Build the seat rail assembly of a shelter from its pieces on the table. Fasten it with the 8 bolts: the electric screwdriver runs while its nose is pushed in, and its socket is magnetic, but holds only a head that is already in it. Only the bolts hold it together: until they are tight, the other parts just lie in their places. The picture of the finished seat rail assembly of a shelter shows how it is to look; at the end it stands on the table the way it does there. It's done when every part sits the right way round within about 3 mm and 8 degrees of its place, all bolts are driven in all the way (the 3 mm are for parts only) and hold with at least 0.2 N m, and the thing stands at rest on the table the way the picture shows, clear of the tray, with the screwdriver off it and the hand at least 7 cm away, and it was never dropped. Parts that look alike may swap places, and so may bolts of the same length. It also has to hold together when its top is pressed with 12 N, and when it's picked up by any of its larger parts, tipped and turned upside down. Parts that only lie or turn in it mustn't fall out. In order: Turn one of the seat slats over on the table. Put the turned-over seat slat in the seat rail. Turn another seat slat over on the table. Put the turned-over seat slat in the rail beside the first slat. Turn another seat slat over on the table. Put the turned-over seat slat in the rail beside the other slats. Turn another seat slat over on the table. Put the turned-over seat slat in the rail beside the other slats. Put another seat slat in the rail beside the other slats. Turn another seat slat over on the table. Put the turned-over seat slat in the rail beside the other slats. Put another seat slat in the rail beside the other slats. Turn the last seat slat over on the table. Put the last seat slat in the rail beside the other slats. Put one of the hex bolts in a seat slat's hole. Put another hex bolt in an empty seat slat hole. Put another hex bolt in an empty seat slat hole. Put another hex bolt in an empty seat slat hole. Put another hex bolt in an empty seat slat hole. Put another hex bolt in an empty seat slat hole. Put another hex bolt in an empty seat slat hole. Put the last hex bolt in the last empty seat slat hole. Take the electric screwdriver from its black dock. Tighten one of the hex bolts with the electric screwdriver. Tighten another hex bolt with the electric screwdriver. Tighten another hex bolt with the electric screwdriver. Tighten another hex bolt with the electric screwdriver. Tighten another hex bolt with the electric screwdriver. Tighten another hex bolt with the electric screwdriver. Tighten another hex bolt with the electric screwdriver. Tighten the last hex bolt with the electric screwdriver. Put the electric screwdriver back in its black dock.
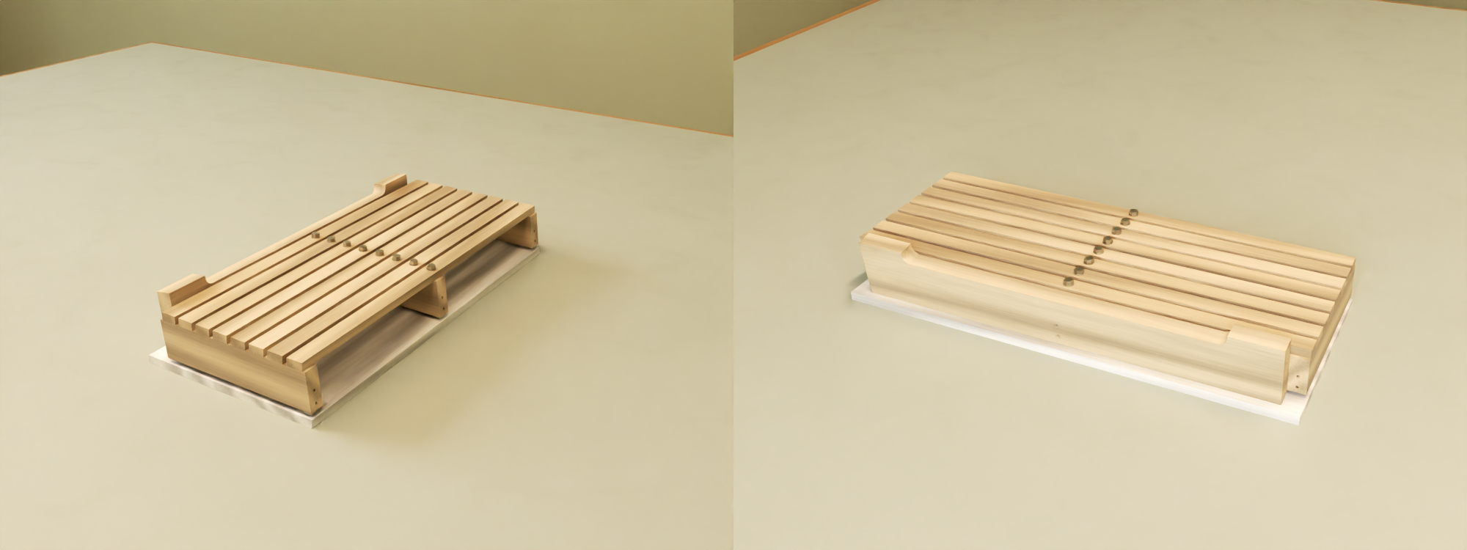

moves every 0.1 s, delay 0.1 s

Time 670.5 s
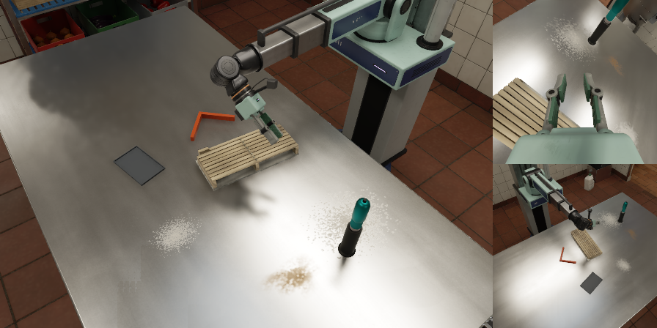C549 R527703450561562451470462413031e511667494

R536480450499471526504
R538479449499471525500
R540478448499471524504
R540478448499471524500
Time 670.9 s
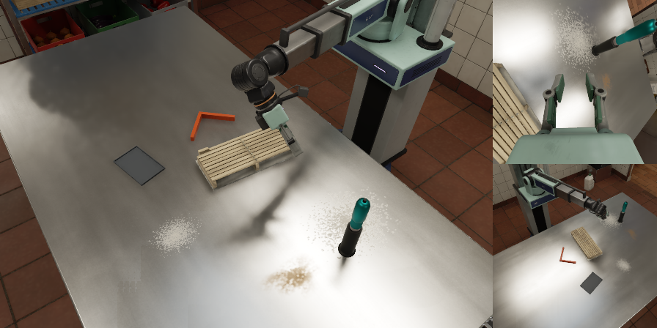C549 R541695431550582473519459411043e530649463

R539478448499471523503
R539478449500471522500
R539477449500471521504
R539477449501471521500
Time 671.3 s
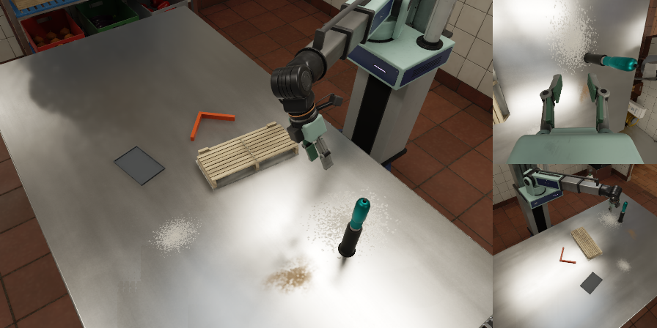C549 R553688415535593486554467422045e544640446

R538477449501472521504
R536478451502472521500
R533481454503473520500
R527492463503479516500
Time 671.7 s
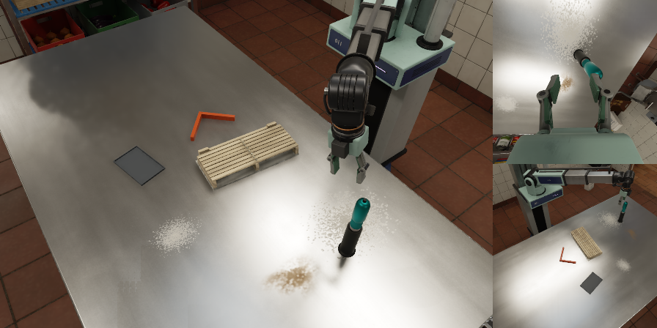C549 R566680398514599496583486446053e565629424

R520505472502486510500
R512514483500493505500
R506517491500497502504
R503512496
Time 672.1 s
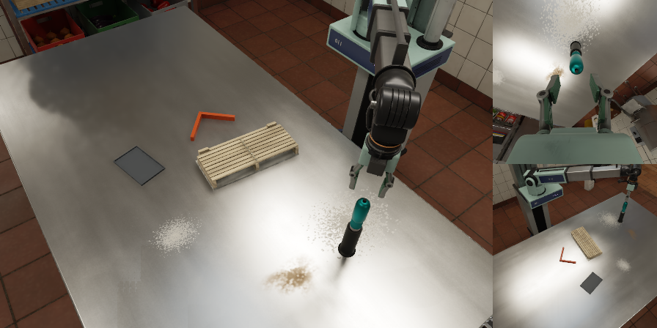C549 R574680387499600500593500463053e579628412

hold
hold
R500501500499500500497
hold
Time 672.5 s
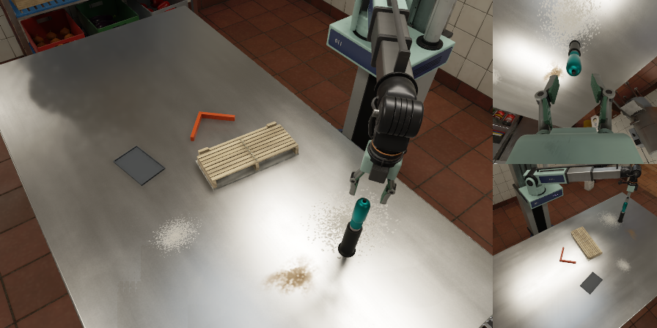C549 R574683386499600500593501464057e580631411

hold
R500500500500500500507
hold
hold
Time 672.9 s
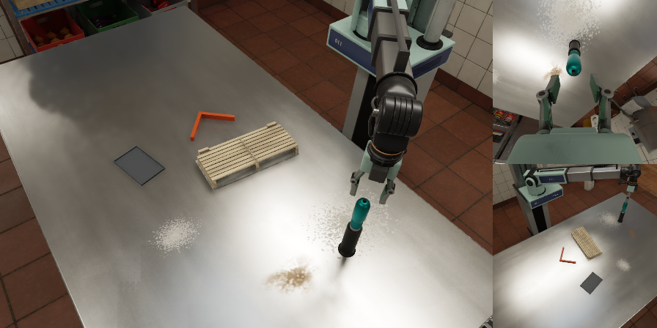C549 R574683386499600499593501464054e580631411

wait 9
R500503500500500500503
R500513500
R500522501
R500528502500500500497
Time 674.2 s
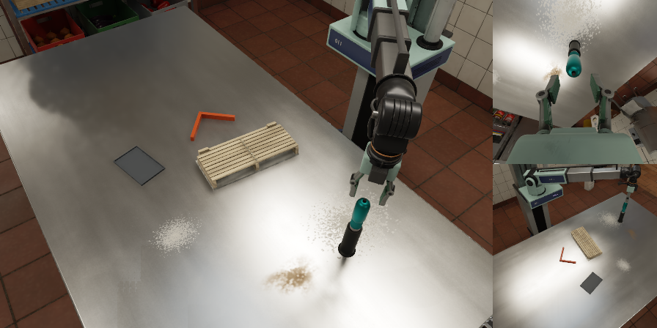C549 R574687386499600499593501464057e580634411

R500529502500500500494
R500529502
R500528501
R500526501
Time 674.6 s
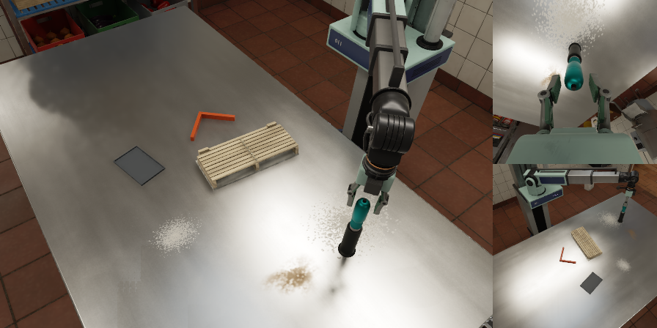C549 R574695387499600500593501464051e580641412

R501523500
R501520500
R501516500
R500512501
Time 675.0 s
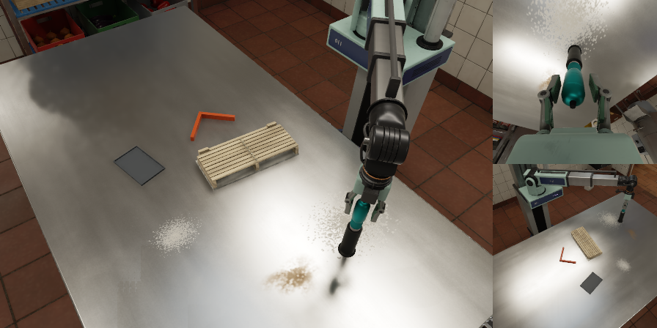C549 R575703387499600499593501464051e580648412

R499508501
hold
hold
R500500500500500500460
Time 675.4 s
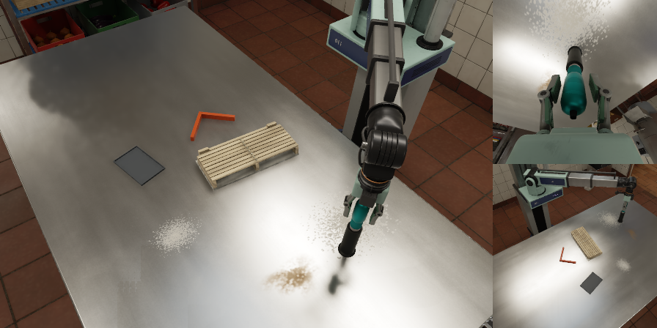C549 R574706387499600499593501464051e580651412

R500500500500500500460
R500500500500500500460
R500500500500500500460
R500500500500500500490
R500500500500500500490
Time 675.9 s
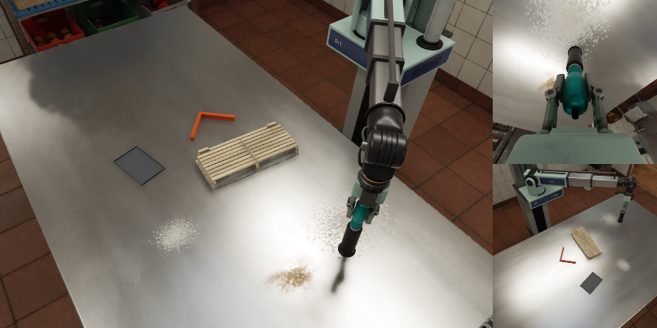C549 R574706387499600499593501464034e580651412

R500500500500500500490
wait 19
R500498500
R500493499
R500485499
R500475499
R500465499
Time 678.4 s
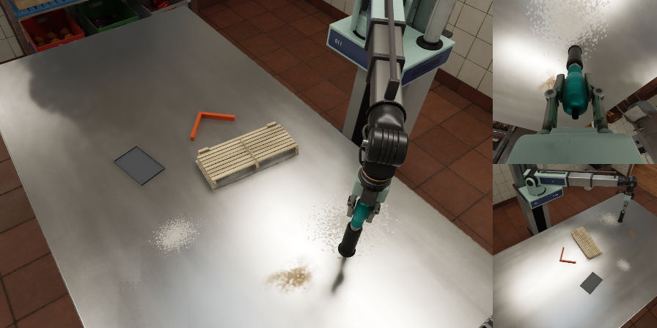C549 R574703387499600499593501464034e580649412

R500453499
R500442500
R499436502
R496438507500502500500
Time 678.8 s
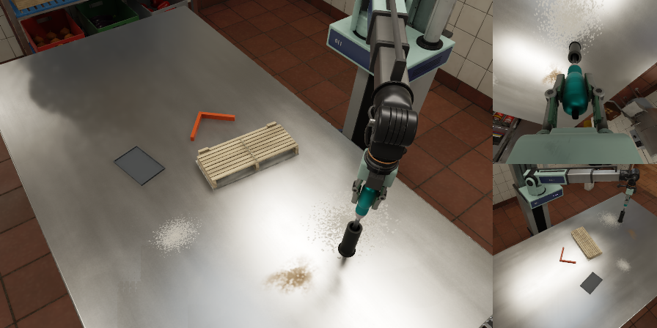C549 R574684387499600499593501464034e580632412

R486449519500505500500
R474464532500509500500
R463482542500512499500
R457495547500514499500
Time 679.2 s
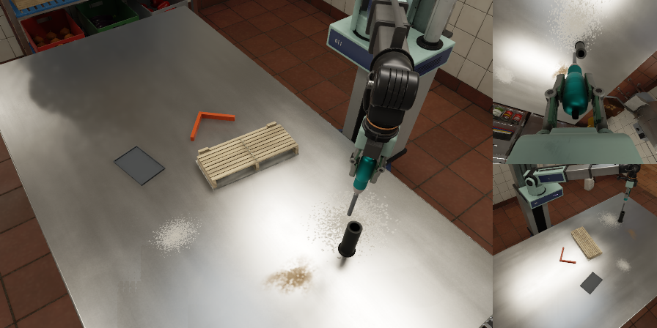C549 R567670395499600499590501456034e574620420

R454503551500514500500
R454505553500514500500
R455505554500514501500
R457505552501515500500
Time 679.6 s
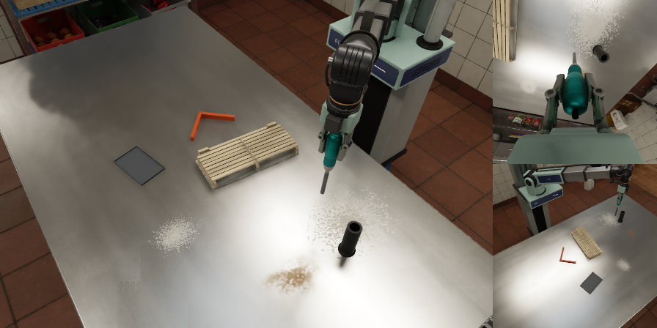C549 R551672413500600499581500442034e560621437

R456506552501515500500
R455506552501515500500
R454505552500514501500
R454504552500514501500
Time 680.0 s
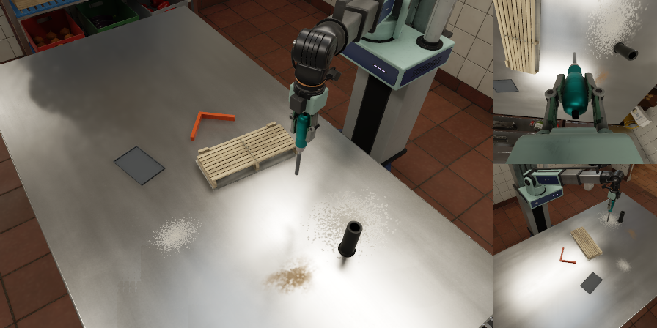C549 R536674431500600500570500428034e548624453

R455505553500514501500
R456506553500515500500
R459507551501516500500
R463509545501515500500
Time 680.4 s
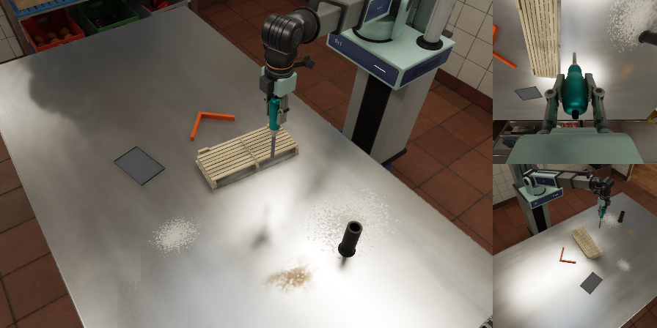C549 R522676446499600499558500419034e538625465

R472516535501510500500
R481523524
R490524513500502501500
R495519506
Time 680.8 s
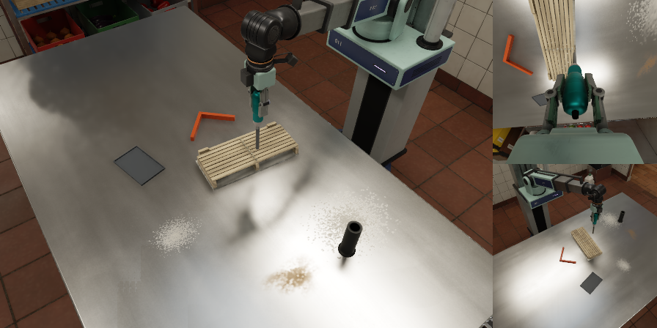C549 R512683458499600500549500413034e529632477

R498510503
R499504501
hold
hold
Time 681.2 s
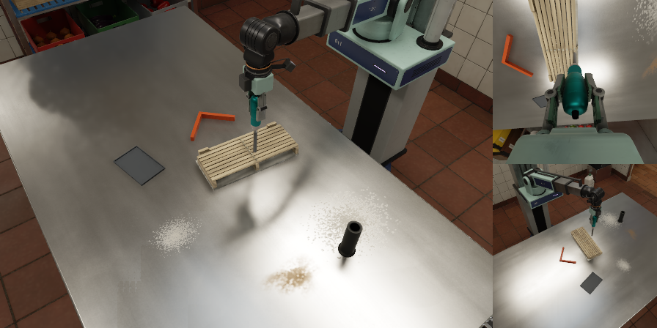C549 R512686459499600500548501412034e529634478

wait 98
R501503501
R502508501
R502512500
R502513499
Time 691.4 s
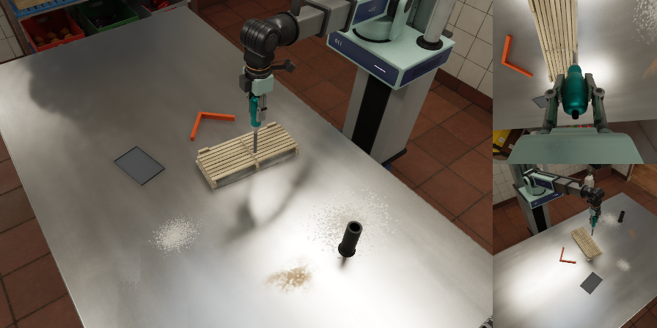C549 R512687459499600500548501412034e529635478

R501512499
R501510500
R501509501
R502508501
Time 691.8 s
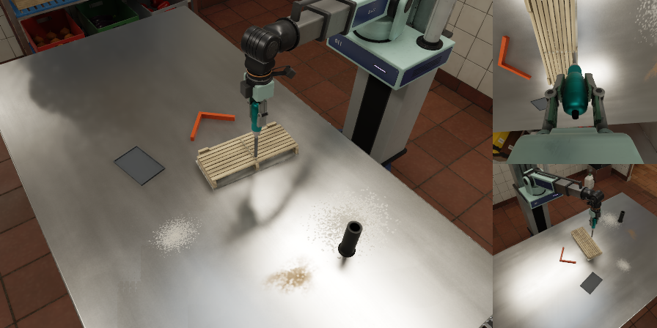C549 R513692459499600500548501412034e530640478

R502507501
R501505500
hold
hold
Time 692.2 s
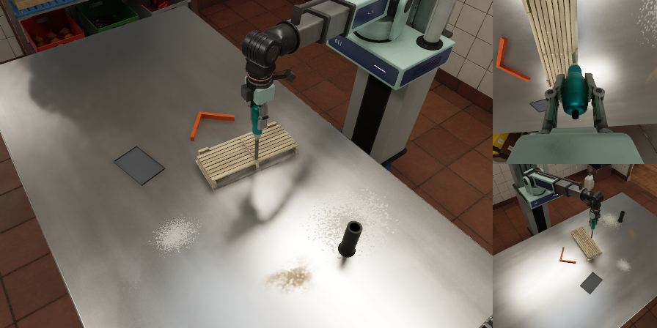C549 R513694459499600500548501412034e530642478

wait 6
R500499501
R500499502
hold
R500500501
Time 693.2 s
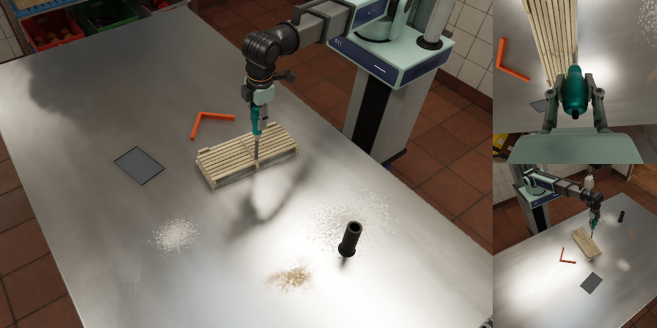C549 R513695459499600500548501413034e530642478

hold
hold
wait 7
R500501500
R501503500
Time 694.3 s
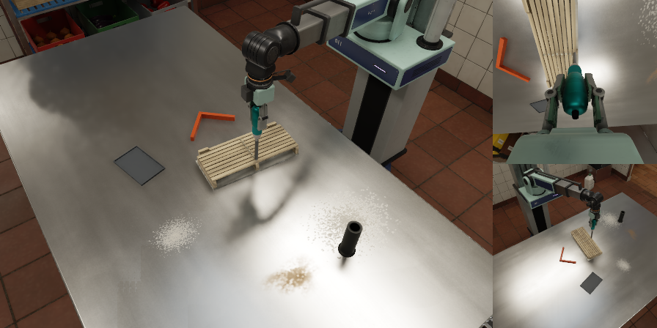C549 R513695459499600500548501413034e530642479

R501505500
R501505501
R500505501
hold
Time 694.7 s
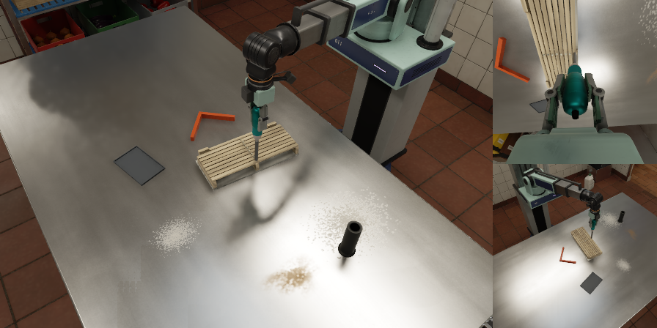C549 R513696459498600499548500413034e530643479

hold
hold
hold
hold
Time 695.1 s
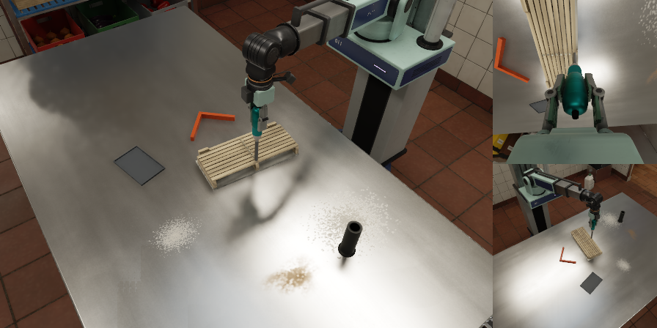C549 R513696459498600499548500413034e530643479

hold
hold
R500503500
R500504500
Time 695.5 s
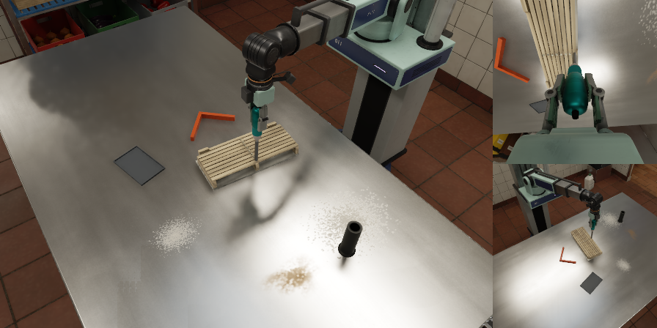C549 R513696459498600499548500413034e530643479

hold
hold
hold
hold
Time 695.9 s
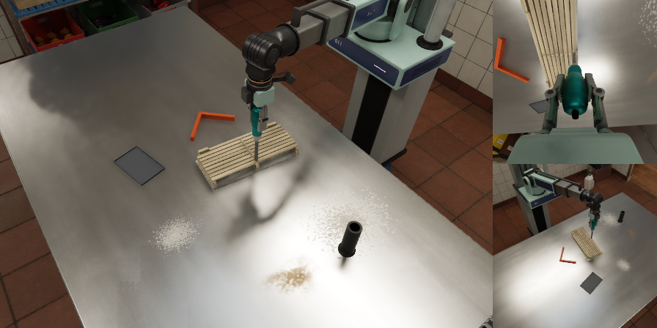C549 R513696459499600500548500413034e530643479

hold
hold
hold
hold
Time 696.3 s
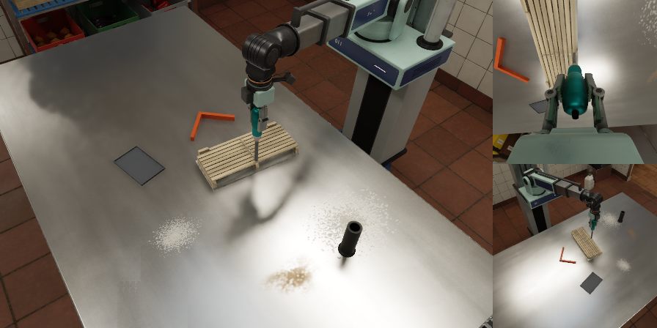C549 R513696459499600500548500413034e530643479

hold
R500504501
hold
hold
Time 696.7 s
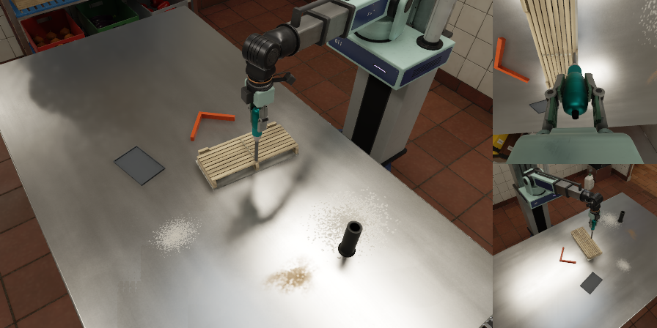C549 R513696459499600499548500413034e530643479

R500504500
hold
R500505500
hold
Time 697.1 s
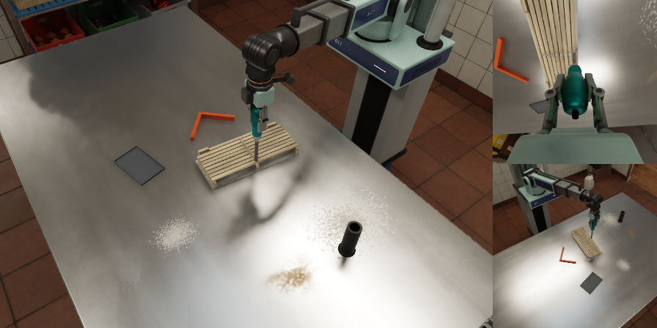C549 R513697459499600500548500413034e530644479

hold
hold
hold
R500504501
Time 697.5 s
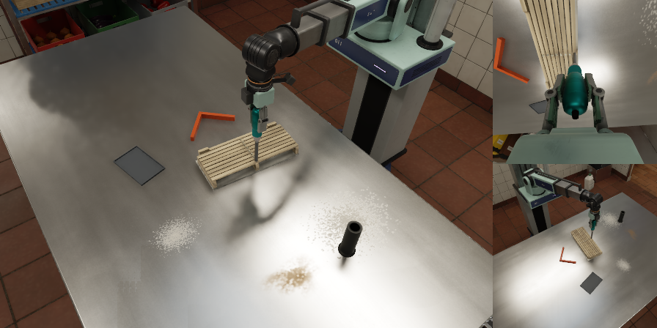C549 R513697459499600500548500413034e530644479

hold
R500505501
hold
hold
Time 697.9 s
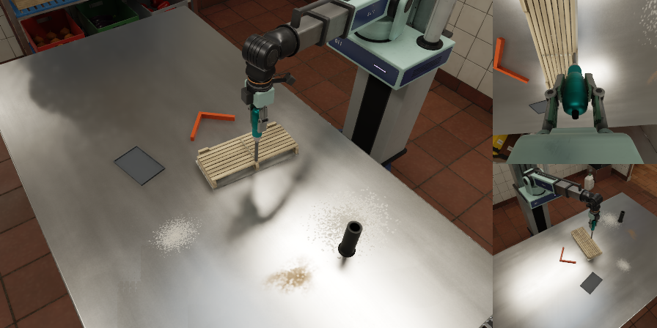C549 R513697459499600499548500413034e530644479

R500504500
hold
hold
hold
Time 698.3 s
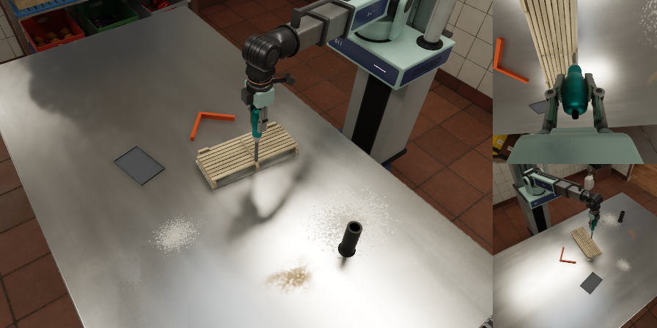C549 R513697459499600499548500413034e530644479

R500505500
hold
hold
hold
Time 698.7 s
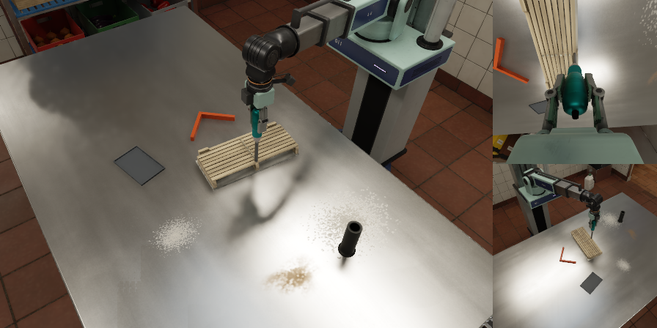C549 R513697459498600499548500413034e530644479

hold
hold
hold
hold
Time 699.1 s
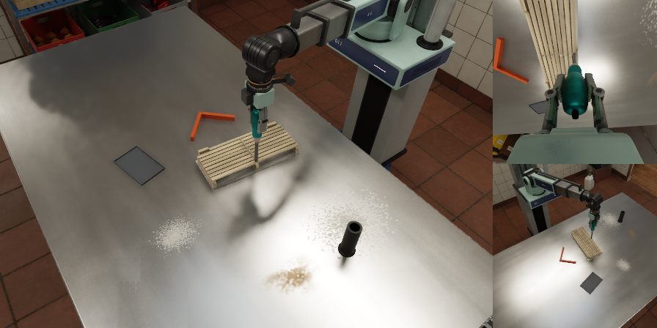C549 R513698459499600499549500413034e530644479

hold
R500505500
hold
hold
hold
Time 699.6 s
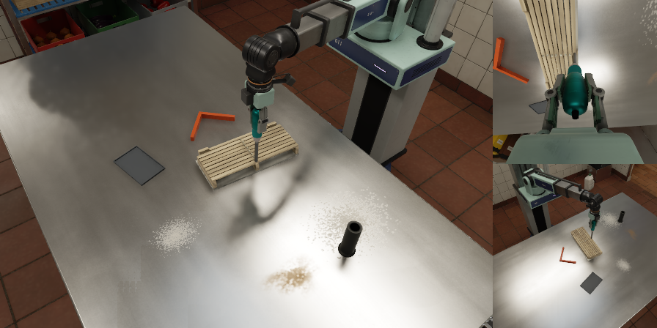C549 R513698459498600500549500413034e530645479

hold
hold
R500504500
hold
R500505500
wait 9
R500504501
hold
hold
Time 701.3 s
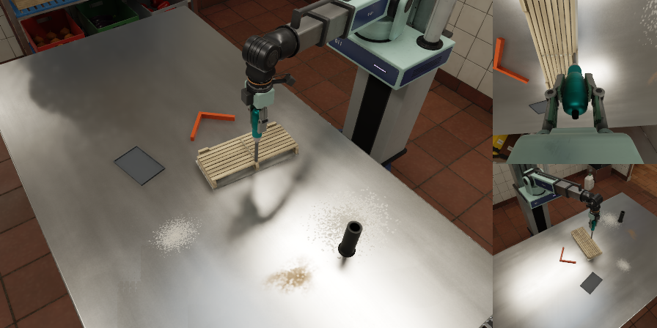C549 R513698459498600499548500413034e530644479

hold
hold
hold
hold
